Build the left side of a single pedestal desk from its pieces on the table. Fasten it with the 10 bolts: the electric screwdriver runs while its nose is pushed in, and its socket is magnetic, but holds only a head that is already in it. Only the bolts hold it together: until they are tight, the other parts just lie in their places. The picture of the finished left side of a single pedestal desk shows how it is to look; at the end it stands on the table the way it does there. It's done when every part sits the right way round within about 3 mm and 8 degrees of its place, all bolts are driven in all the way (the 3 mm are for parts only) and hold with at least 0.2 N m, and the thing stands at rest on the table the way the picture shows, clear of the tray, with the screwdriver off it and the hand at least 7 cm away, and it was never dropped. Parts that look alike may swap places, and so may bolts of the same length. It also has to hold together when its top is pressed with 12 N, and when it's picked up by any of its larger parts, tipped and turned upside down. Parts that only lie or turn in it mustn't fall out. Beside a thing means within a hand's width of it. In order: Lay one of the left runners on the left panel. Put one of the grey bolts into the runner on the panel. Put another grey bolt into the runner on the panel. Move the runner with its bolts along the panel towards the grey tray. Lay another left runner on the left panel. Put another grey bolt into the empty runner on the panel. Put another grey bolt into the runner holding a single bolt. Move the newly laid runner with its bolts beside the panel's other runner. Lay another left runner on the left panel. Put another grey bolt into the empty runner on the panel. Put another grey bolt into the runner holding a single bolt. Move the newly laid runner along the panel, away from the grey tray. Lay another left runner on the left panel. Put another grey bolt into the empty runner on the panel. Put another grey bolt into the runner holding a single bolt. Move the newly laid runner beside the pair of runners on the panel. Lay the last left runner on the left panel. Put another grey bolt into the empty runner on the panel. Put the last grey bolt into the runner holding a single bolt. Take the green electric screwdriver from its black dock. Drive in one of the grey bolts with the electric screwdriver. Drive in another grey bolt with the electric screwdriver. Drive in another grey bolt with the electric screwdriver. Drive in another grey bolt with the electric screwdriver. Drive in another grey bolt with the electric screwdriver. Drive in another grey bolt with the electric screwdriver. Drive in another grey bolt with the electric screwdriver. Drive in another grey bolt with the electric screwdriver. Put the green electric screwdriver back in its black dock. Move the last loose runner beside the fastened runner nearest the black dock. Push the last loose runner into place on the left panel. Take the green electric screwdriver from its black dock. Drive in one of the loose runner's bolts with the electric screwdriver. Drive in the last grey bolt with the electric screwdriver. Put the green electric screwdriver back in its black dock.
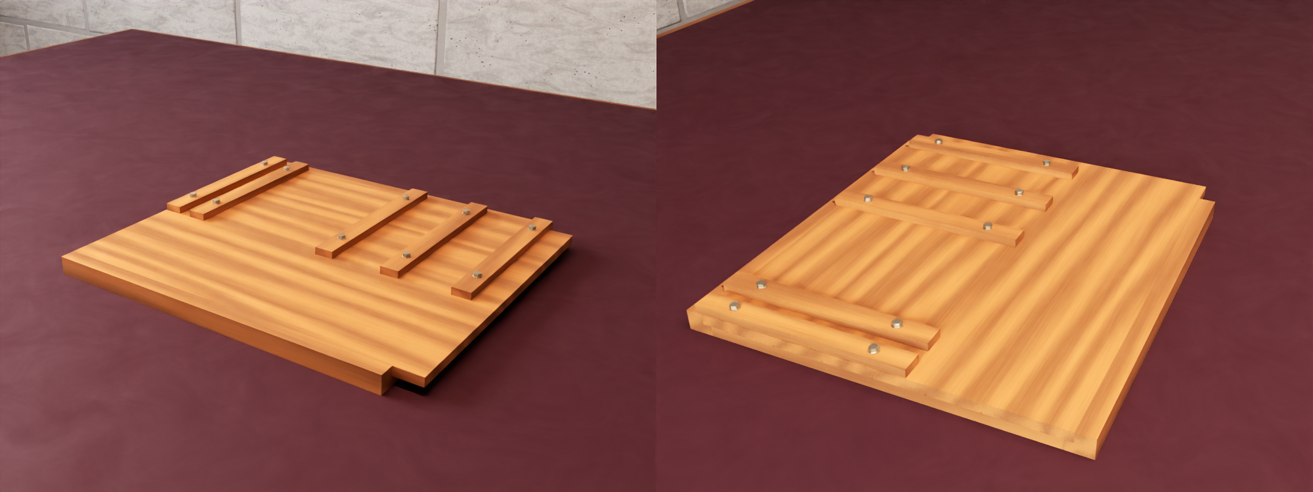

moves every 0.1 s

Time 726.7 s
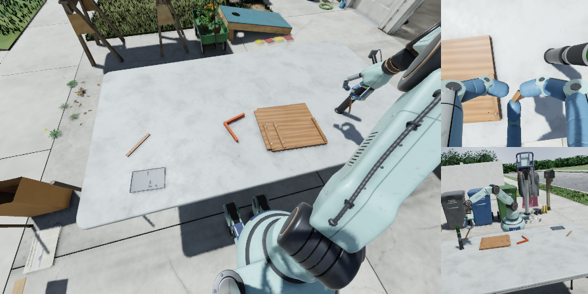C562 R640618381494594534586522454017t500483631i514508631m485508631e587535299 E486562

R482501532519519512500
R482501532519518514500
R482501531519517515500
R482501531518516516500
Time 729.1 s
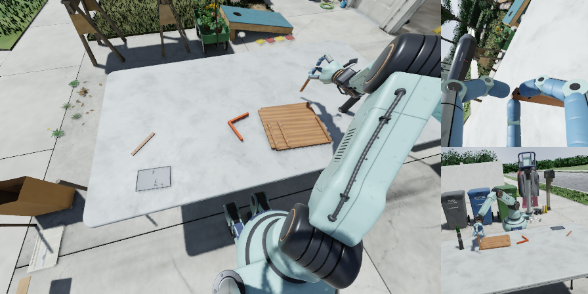C562 R617618423485535593505594466015t500485631i514507631m486507631e585545309 E486562

B501531500
B500531500
B500528500
B500524500
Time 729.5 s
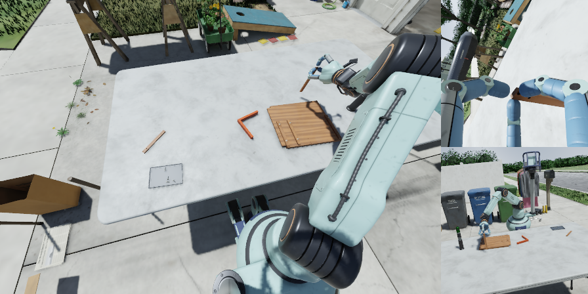C562 R617617423485535593505594466015t500485631i514507631m486507631e585545310 E486562

B500518500
B500510500
hold
hold
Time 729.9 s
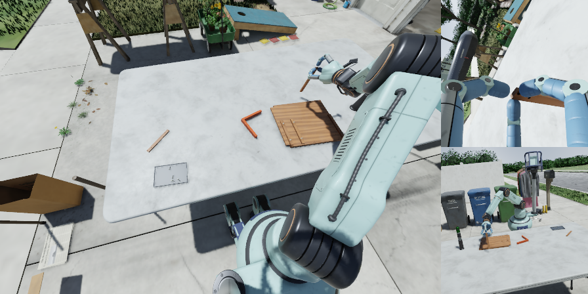C562 R617617423485535593505594466015t500485631i514507631m486507631e583545309 E486562

hold
hold
hold
hold
hold
